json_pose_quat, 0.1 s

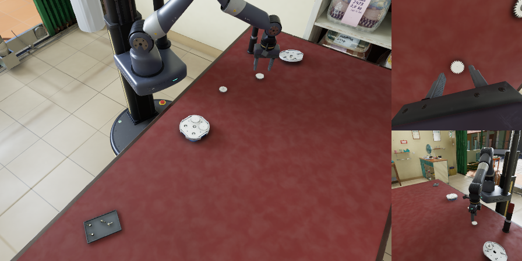R 389 457 70, 0 -1 -100, -57 -82 1, 58. Base. Camera 1134 -415 966, -52 34 -78, 55 84 0
{"arm": {"position": [0.389, 0.457, 0.070], "rotation": [0.004, 0.954, -0.301, 0.001], "gripper": 0.058}, "base": [0.000, 0.000, 0.000]}

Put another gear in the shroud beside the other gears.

{"arm": {"position": [0.389, 0.457, 0.067], "gripper": 0.052}}
